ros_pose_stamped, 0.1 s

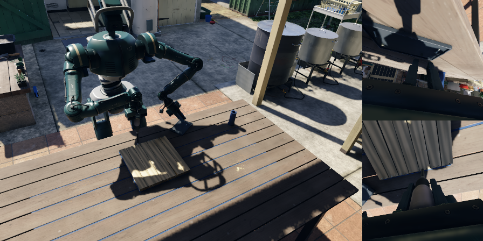R 379 -33 164, 1 0 -100, -6 -100 0, 34. L 317 327 42, 64 41 -64, -54 84 0, 19. Base. Camera 1442 -494 1104, -64 46 -61, 54 84 6
right_pose: {position: {x: 0.3795, y: -0.0333, z: 0.1643}, orientation: {x: -0.999, y: 0.032, z: -0.006, w: 0.000}}
right_gripper: {position: 0.0340}
left_pose: {position: {x: 0.3170, y: 0.3269, z: 0.0420}, orientation: {x: -0.256, y: 0.870, z: 0.118, w: 0.405}}
left_gripper: {position: 0.0194}
base: {forward: 0.0000, left: 0.0000, turn_left: 0.000}

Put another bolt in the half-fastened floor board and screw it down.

right_pose: {position: {x: 0.3774, y: -0.0326, z: 0.1603}, orientation: {x: -0.999, y: 0.032, z: -0.006, w: 0.000}}
right_gripper: {position: 0.0241}
left_pose: {position: {x: 0.3227, y: 0.3297, z: 0.0390}, orientation: {x: -0.256, y: 0.870, z: 0.118, w: 0.405}}
left_gripper: {position: 0.0154}
base: {forward: 0.0000, left: 0.0002, turn_left: 0.000}
